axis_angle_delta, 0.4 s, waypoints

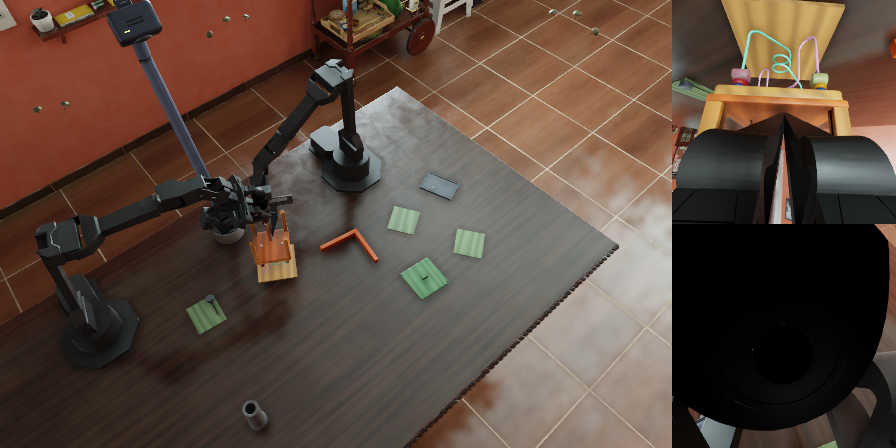R 203 51 274, 22 61 -76, 94 -35 -1, 36. L 173 69 119, 65 -37 -66, 51 86 1, 0. Camera 941 -272 1317, -46 34 -82, 63 77 -3

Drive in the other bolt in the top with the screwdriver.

right position: -1.4 -2.7 -0.2; rotation: 0.49 -0.61 0.62 0.2; gripper: 3.1
left rotation: 0.66 0.71 -0.24 0.1
